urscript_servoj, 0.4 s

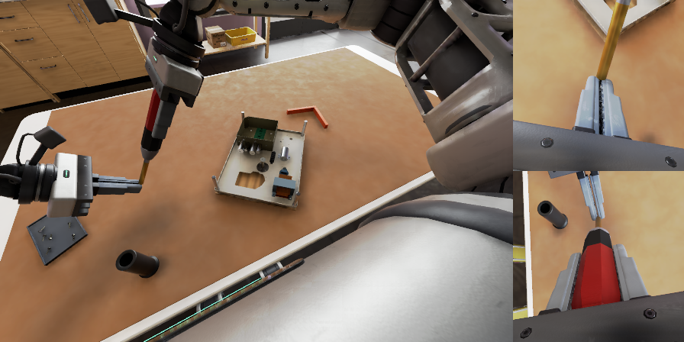R joints 101 31 -91 101 -64 61 -29, 415 23 1037, -6 58 -81, 100 10 0, 31. L joints 63 63 -75 113 -70 52 -50, 405 128 910, 6 -72 -69, -100 -9 1, 2. Torso joints 386. Base. Head -25 54. Camera 106 -31 1249, 53 -25 -81, -42 -91 0
servoj([1.7592, 0.5484, -1.5850, 1.7674, -1.1085, 1.0677, -0.5115]) # right
rq_move(183) # right
servoj([1.1061, 1.1047, -1.3038, 1.9678, -1.2289, 0.9041, -0.8643]) # left
rq_move(250) # left
set_torso([0.386])
set_base([0.000, 0.000, 0.0000])
set_head([-0.4372, 0.9439])

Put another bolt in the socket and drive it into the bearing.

servoj([1.7558, 0.5467, -1.5885, 1.7722, -1.1147, 1.0563, -0.5048]) # right
rq_move(254) # right
servoj([1.1054, 1.1037, -1.2995, 1.9713, -1.2208, 0.8974, -0.8676]) # left
rq_move(254) # left
set_base([0.000, 0.000, 0.0001])
set_head([-0.4353, 0.9439])
